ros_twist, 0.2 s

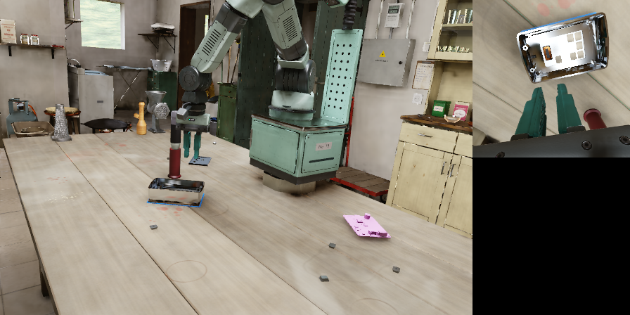R 371 -61 134, 1 0 -100, 77 -64 1, 19. Camera 884 850 420, -58 -77 -27, -81 58 8

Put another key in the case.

twist: {linear: {x: -0.177, y: -0.110, z: 0.071}, angular: {x: -0.01, y: 0.02, z: -0.17}}
gripper: {position: 0.019}
